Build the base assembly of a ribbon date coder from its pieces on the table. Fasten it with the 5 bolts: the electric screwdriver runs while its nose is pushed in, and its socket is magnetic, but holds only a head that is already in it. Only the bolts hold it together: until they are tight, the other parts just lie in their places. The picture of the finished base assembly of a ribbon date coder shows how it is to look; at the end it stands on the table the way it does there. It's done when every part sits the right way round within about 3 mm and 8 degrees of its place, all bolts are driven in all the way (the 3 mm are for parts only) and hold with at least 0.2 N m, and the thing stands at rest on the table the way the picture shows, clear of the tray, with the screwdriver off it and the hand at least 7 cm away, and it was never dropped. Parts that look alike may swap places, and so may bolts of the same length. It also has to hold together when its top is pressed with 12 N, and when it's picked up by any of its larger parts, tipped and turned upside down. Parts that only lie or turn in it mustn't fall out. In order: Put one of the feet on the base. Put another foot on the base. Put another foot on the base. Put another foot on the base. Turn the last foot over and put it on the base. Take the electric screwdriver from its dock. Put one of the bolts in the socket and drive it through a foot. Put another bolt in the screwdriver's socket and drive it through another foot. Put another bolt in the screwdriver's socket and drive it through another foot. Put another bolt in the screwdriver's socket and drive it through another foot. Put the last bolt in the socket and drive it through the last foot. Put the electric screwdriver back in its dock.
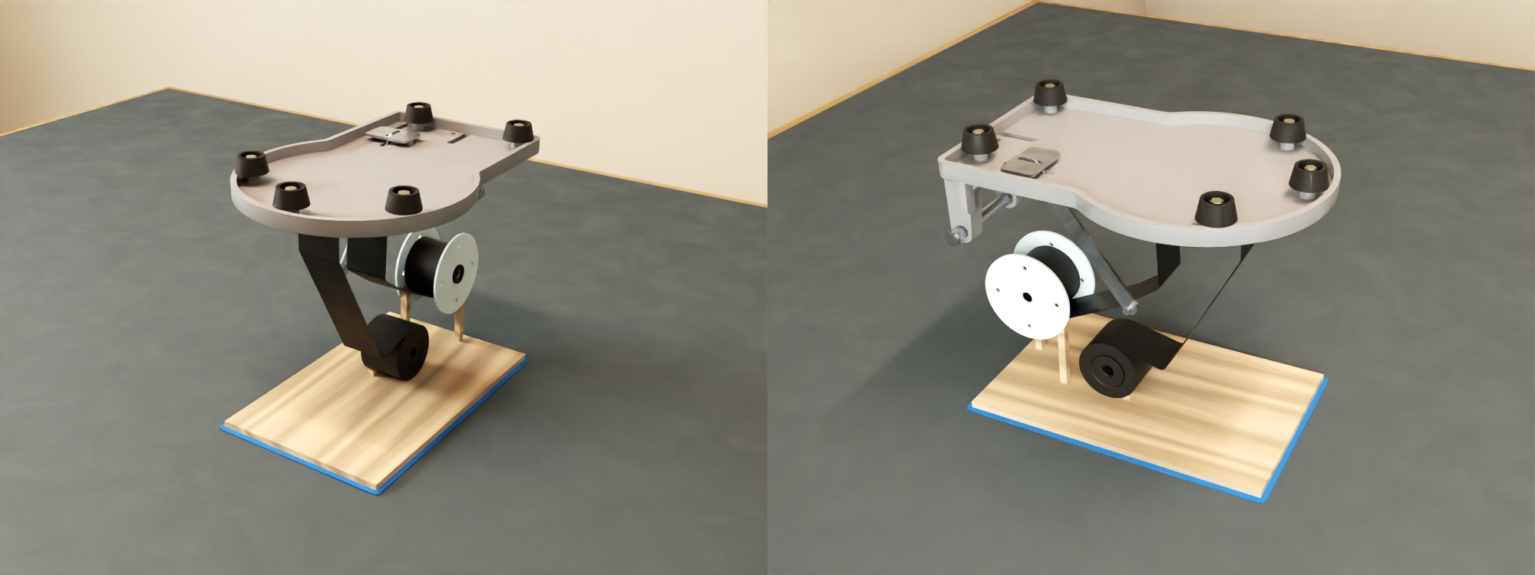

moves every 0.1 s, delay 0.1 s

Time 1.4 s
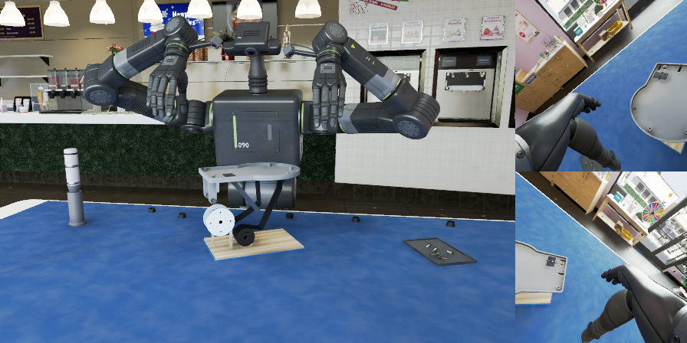C511 R448512506503600502485502401096t515488623i521606624m504606625r487607622l472604602e385497556 L536520495502600498515502599096t515512623i521394624m504394625r487393622l472396602e604518523

R500499501 L500499501
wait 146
R500498502 L500498502
R500492503 L500492502
R500483503499500500500 L500483503499500500500e499486504
R500474503 L500474503e499477507
R500468503e505479502 L500468504e499472509
R500469502e505479500 L500468502e497473508
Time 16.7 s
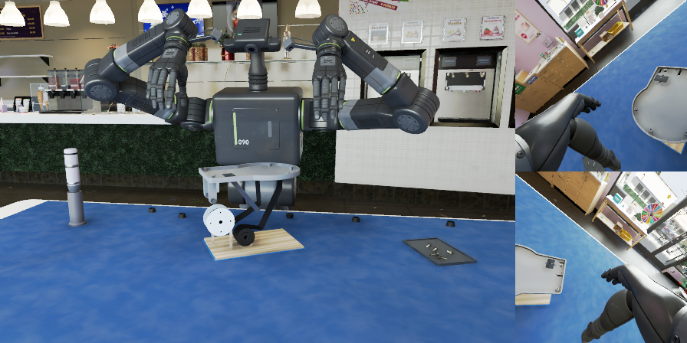C511 R448506507503600501485502401096t515488623i521606624m504606625r487607622l472604602e385492557 L536514496501600497515503599096t515512623i521394624m504394625r487393622l472396602e603513524

R500470500e505477501 L499470500e496474507
R499473498e503475504 L499473498e496477507
R499479499 L500479499e497482506
R499487499 L500486499
R500495500500500500500 L499495500500500500500
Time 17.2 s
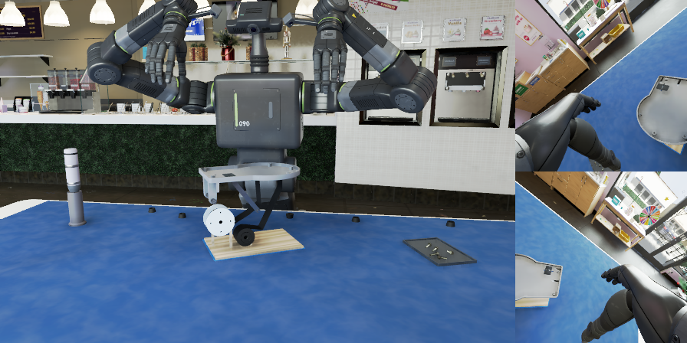C511 R448492507504600501485502401096t515488623i521606624m504606625r487607622l472604602e388480559 L536500496502600497515503599096t515512623i521394624m504394625r487393622l472396602e602501526

R500500500
hold
L500497501500500500500
hold
hold
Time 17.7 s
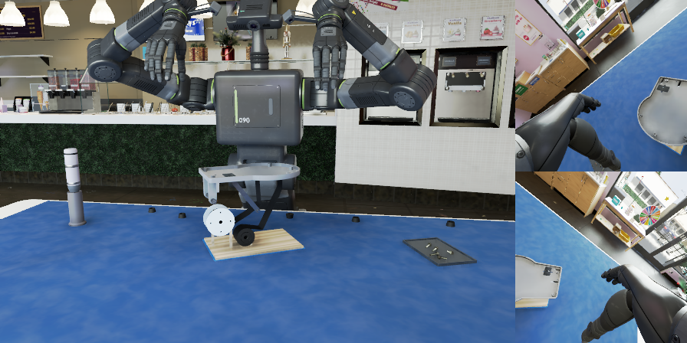C511 R448491506504600502485502401096t515488623i521606624m504606625r487607622l472604602e388479559 L536500495502600498515502599096t515512623i521394624m504394625r487393622l472396602e602500526

L500499502
hold
hold
B499501500
B495507500
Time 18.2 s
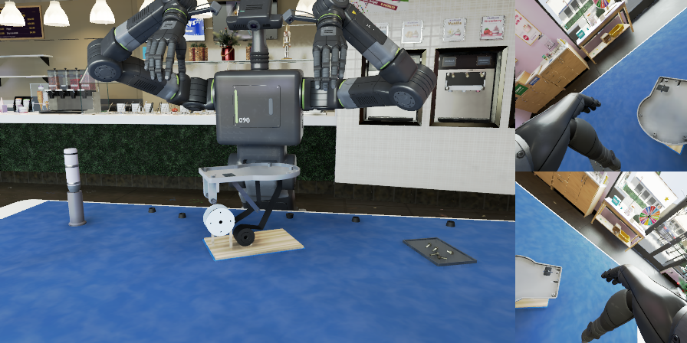C511 R448491506504600501485502401096t515488623i521606624m504606625r487607622l472604602e388479559 L536500495502600498515502599096t515512623i521394624m504394625r487393622l472396602e602500526

B488517500
B480528500
B474538500
B469545500
B466550500
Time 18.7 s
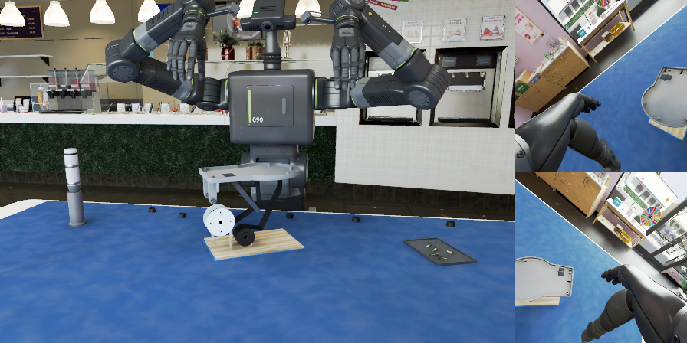C511 R462491514504600501485502401096t515488623i521606624m504606625r487607622l472604602e400479565 L551499503502600497515502599096t515512623i521394624m504394625r487393622l472396602e614500533

B465550500
B467548500
B470543500
B475535500
B481526500
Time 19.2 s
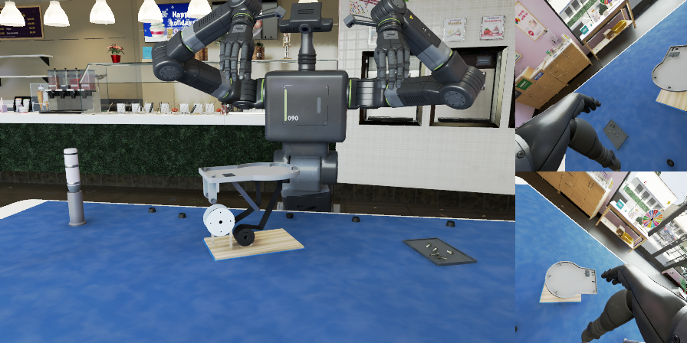C511 R492490527503600501485502401096t515488623i521606624m504606625r487607622l472604602e429479578 L580500516501600497515502599096t515512623i521394624m504394625r487393622l472396602e642500546

B489516500
hold
hold
hold
hold
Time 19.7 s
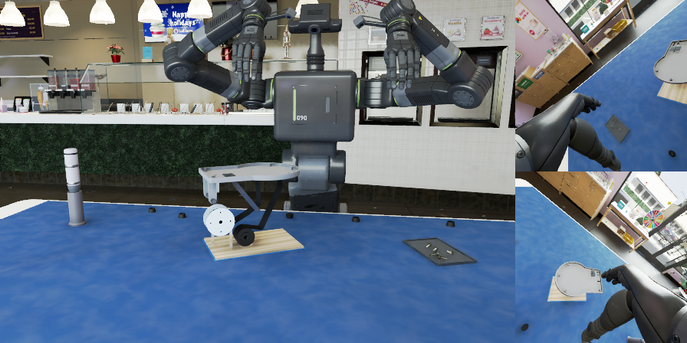C511 R497491530503600501485502401096t515488623i521606624m504606625r487607622l472604602e437480583 L585499519502600497515502599096t515512623i521394624m504394625r487393622l472396602e650500550

hold
hold
hold
hold
hold
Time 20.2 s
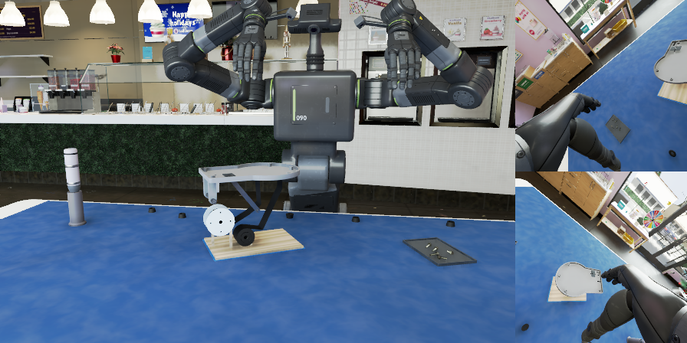C511 R497491530503600501485502401096t515488623i521606624m504606625r487607622l472604602e437479582 L585499519502600497515502599096t515512623i521394624m504394625r487393622l472396602e651500550

hold
hold
hold
hold
hold
hold
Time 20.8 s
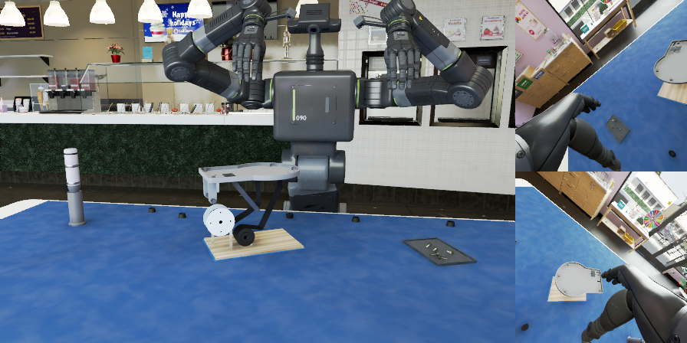C511 R497491530504600501485502401096t515488623i521606624m504606625r487607622l472604602e437479582 L585500519502600498515502599096t515512623i521394624m504394625r487393622l472396602e651500550

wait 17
Lr500503501
Li501500500m501500500r500525500l501510505
Li502500500m502500500r501555484l504540505
Li502500500r502559458l507562483
Lr502538446l506552457
Lr502513462l503524456
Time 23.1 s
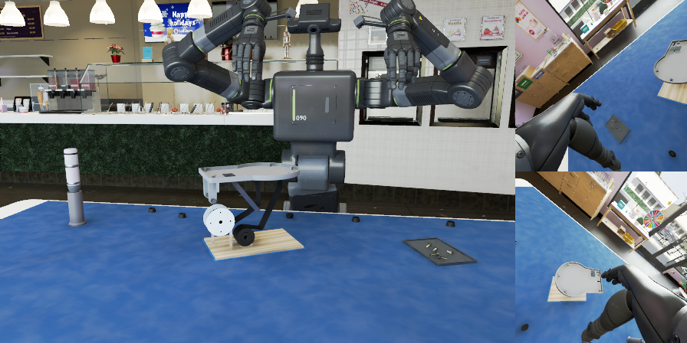C511 R497491530504600501485502401096t515488623i521606624m504606625r487607622l472604602e437479582 L585500519502600498515502599096t515512623i523395624m506394625r488448605l476437606e651500550

Ll500502475
Lr500499497l500499491
Lr500500499l500500496
Lr500500499l501500498
Lr500500499
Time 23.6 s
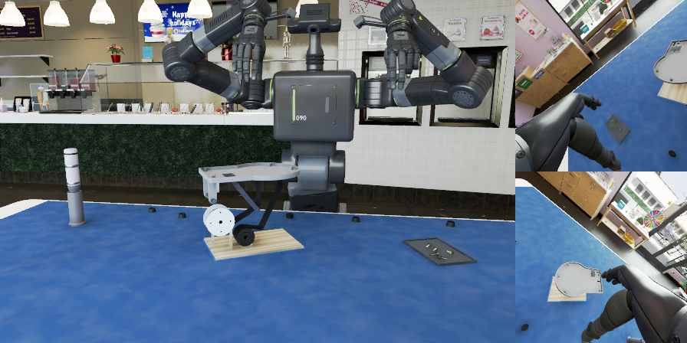C511 R497491530504600501485502401096t515488623i521606624m504606625r487607622l472604602e437479582 L585500519502600498515502599096t515512623i523394624m506394625r490460567l478461560e651500550

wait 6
R502501502500499498500
R505503502501498496500
R508505503502497493500e497504501
R511506503504496491500 Le500500500
R515508505505495488500e495506503
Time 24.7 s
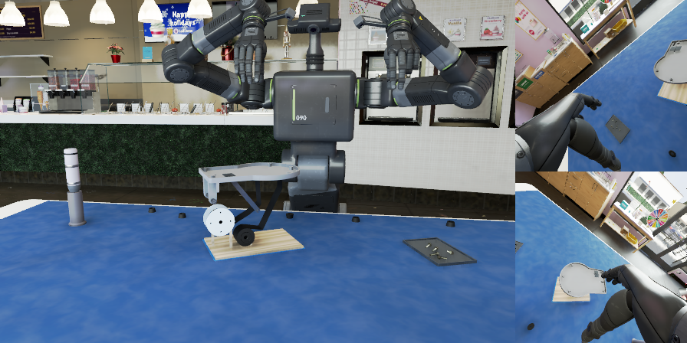C511 R498492530507600503487503401096t515488623i521606624m504606625r487607622l472604602e436481582 L585500519502600498515502599096t515512623i523394624m506394625r490460566l479461560e651500550

R518511506506495485500
R521507508506495481500e491508507
R523507511507495478500e490512507 Le499501499
R526504514508495475500e490513508
R527501515510496472500e490516508
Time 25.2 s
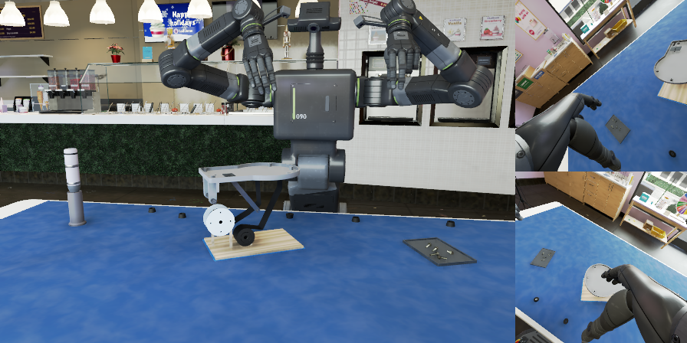C511 R509496534534593515499516401096t515488623i521606624m504606625r487607622l472604602e433485584 L585499519502600497515502599096t515512623i523394624m506394625r490460566l479461560e651499550

R527494515512497469500e489515509
R526488515513498466500e488517511
R524482514515500463500e488520512
R520471511516502460500e488518514
R513466509518505458500e487519516
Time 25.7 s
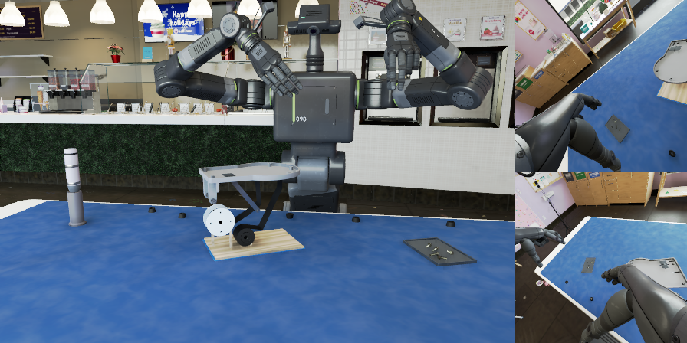C511 R523493541574558534517533407096t515488623i521606624m504606625r487607622l472604602e428493589 L585499519502600498515502599096t515512623i523394624m506394625r490460566l479461560e651500550

R504464502521507457500e487521516
R494457493523510455500e488519518
R482455484524513454500e489517520
R469459476526516454500
R456466468529518453500e490517522
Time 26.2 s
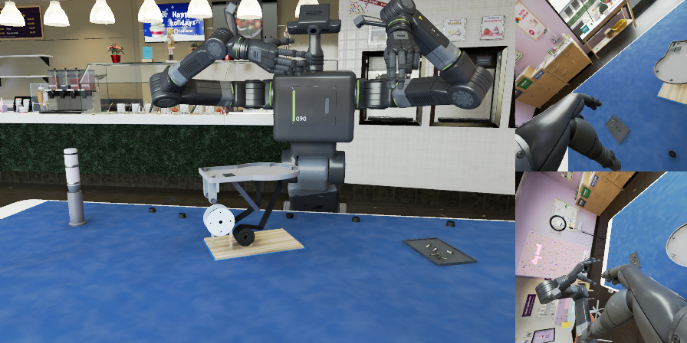C511 R525473540594479529535546419096t515488623i521606624m504606625r487607622l472604602e422502597 L585499519502600498515502599096t515512623i523394624m506394625r490460566l479461560e650500550

R444473460532520452500
R432480455536521451500
R423488456539519447500
R418495461539516443500
R418503467538514439500
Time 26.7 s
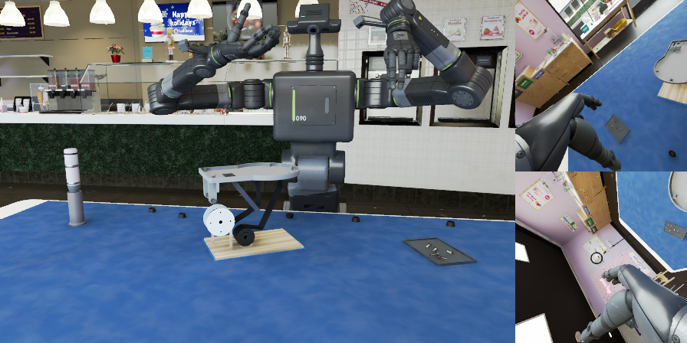C511 R500459521555420476550555433096t515488623i521606624m504606625r487607622l472604602e417509607 L585500519502600498515502599096t515512623i523394624m506394625r490460566l479461560e651500550

R422510475534511438500e498509511
R429517483529509438500
R434524491525509439500e498508509
R440531497522510440500
R447535502519511441500
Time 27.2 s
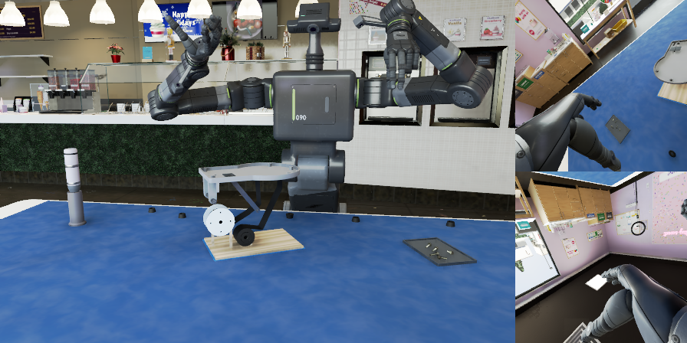C511 R457464505460449424583516446096t515488623i521606624m504606625r487607622l472604602e416514613 L585500519502600498515502599096t515512623i523394624m506394625r490460566l479461560e651500550

R455537507516512443500
R461539512514513446500e499503509
R467539516512514448500
R474538519510516451500
R480537521509517455500
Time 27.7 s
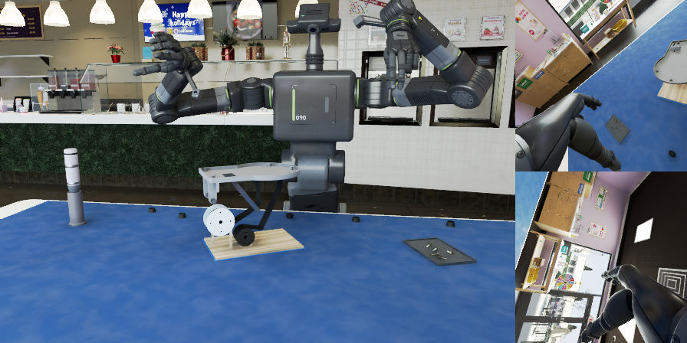C511 R434483507432522430562466429096t515488623i521606624m504606625r487607622l472604602e415516618 L585499519502600498515502599096t515512623i523394624m506394625r490460566l479461560e651500550

R485533522508517459500
R488529522507517463500
R492527522507517466500
R494524522506517469500
R496520522505517473500e500504503
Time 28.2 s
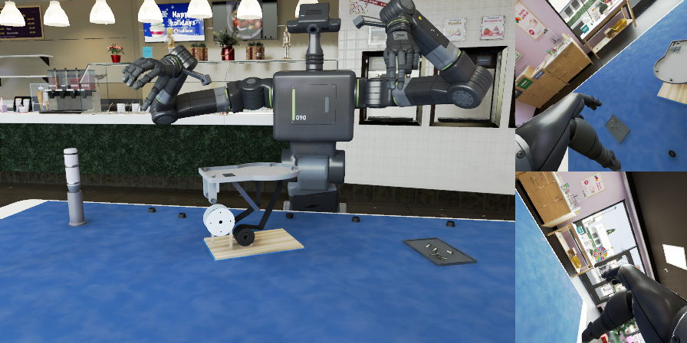C511 R424504518456579457502453412096t515488623i521606624m504606625r487607622l472604602e414517621 L585499519502600498515502599096t515512623i523394624m506394625r490460566l479461560e651500550

R498517520505515477500
R499514518505514480500
R499511516504512483500
R500509514504511487500
R501507512503508490500
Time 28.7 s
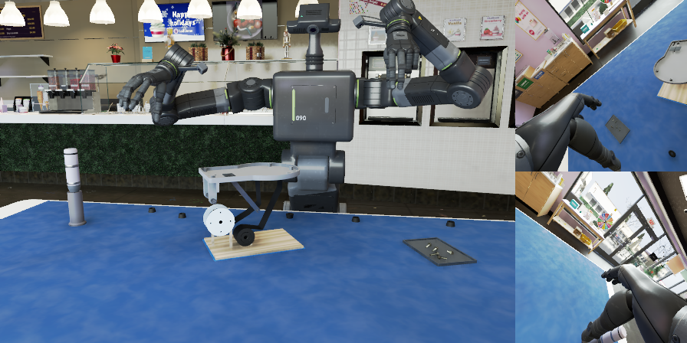C511 R423514528482594473463468413096t515488623i521606624m504606625r487607622l472604602e414518624 L585499519502600498515502599096t515512623i523394624m506394625r490460566l479461560e651500550

R501505508502506493500
R501502506501504495500
R501500503
hold
hold
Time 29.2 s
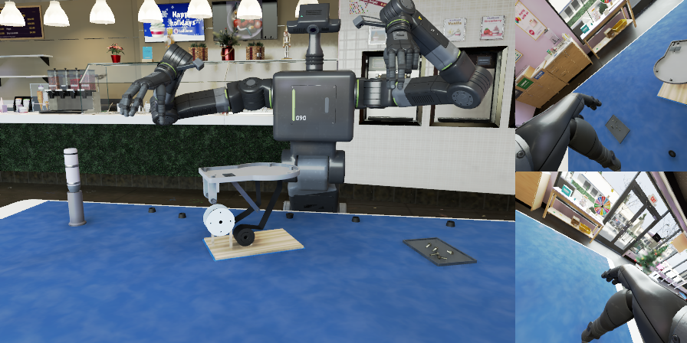C511 R423517532491597478451476416096t515488623i521606624m504606625r487607622l472604602e414518625 L585499519502600498515502599096t515512623i523394624m506394625r490460566l479461560e651500550

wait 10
Lt500499500i501503501m500501500
L504503500t500494501i500510501m500507500e507499505
Re501503497 L509509499t500488501i500515501m500512500e515499511
L516518497t500486501i500512500m500512500e527501520
L523528496t500488500i500511500m500512500e533506527
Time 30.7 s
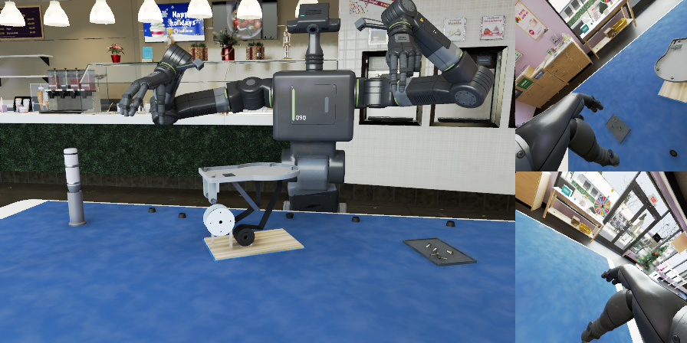C511 R423517532491597478451476416096t515488623i521606624m504606625r487607622l472604602e414518625 L586502518502600497515502599083t515503624i523407626m506403625r490460566l479461560e653500552

R501498501 L528536495500497500500t500489500i500511500m500512500
L530541496500493501500t500487500i500511500m500512500
L530543496500488501500t500487500i500509500m500512500
L529543496501485501500t500496500m500505500
L528544498501483501500t500497500m500505500
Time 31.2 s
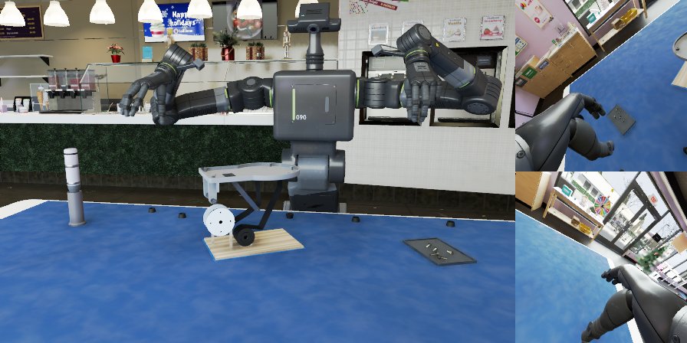C511 R423517532491597478451476416096t515488623i521606624m504606625r487607622l472604602e414518625 L600521516501600498503502600047t515484624i523423626m506421625r490460566l479461560e668506566

L528543500501482501500t500501500m500501500
L528543501502480501500t500492499i500504499m500505499r500500499l500500498
L527542502502478501500t501483497i500509498m500508498r500500497l500500497
L526542504502477501500t501480496i499510498m500510497
L526541507502477500500t500504501i500496501m501498501r500500501l500500501
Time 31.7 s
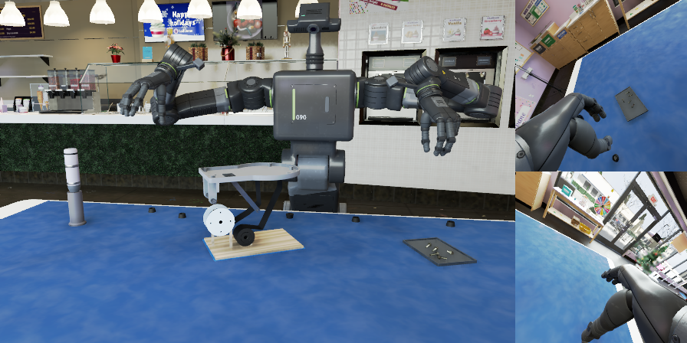C511 R423517532491597478451476416096t515488623i521606624m504606625r487607622l472604602e414518625 L614543516499600501470499595029t516473623i523430624m506429624r490460564l479461558e676511577

L527541510502476499500t499512502
L527540512501475498500i501493501
L526539515499475498500
L526538518499475497500
L525537521498476497500
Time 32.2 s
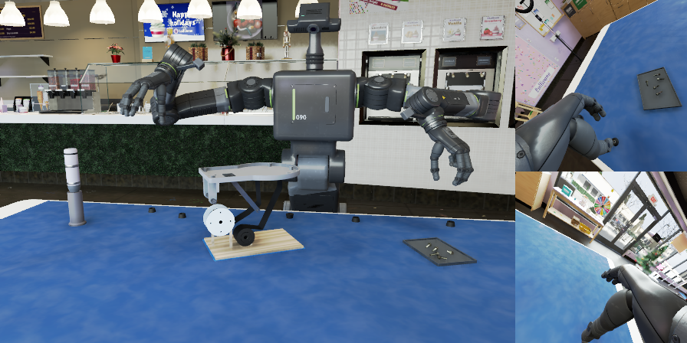C511 R423517532491597478451476416096t515488623i521606624m504606625r487607622l472604602e414518625 L627563521500600502433499575041t515481624i524425625m507425625r490460566l479461559e679514584

L524536522498476497500
L521535521499478498500e502503504
L517531517500481499500
L511524511500487500500
L506517507
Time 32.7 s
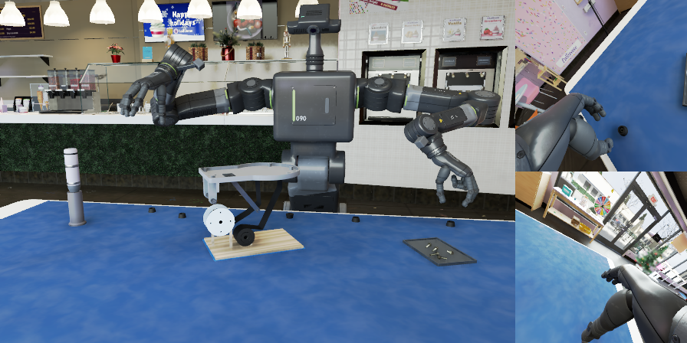C511 R423517532491597478451476416096t515488623i521606624m504606625r487607622l472604602e414519624 L638581530503600501411502545042t515482624i524425625m507425625r490460566l479461559e680516587

L502510504500498500500
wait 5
L500500500
hold
hold
hold
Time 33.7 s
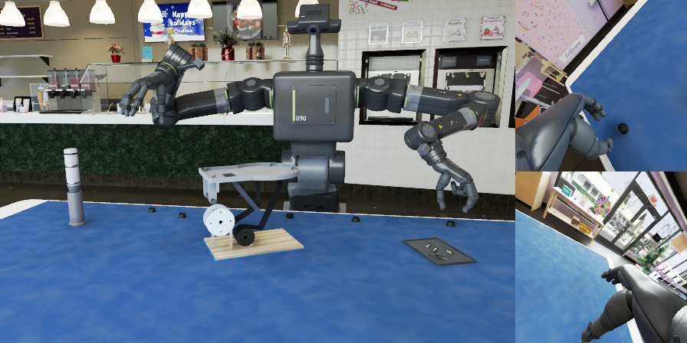C511 R423517532491597478451476416096t515488623i521606624m504606625r487607622l472604602e414519624 L638584532503600501409502542042t515482624i524425625m507425625r490460566l479461559e680517588

L500499500
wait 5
L499500498t500499500
L495500494t500495500i500502500m500503500r500500499l500500499
L492500491t501492499i500503500m499504499r500500497l500500497
L493503491t501493499i500503500l501500497
L495507493t500501500i500501500m499500500r500500501l500500501
L495512494m500499501l500500502
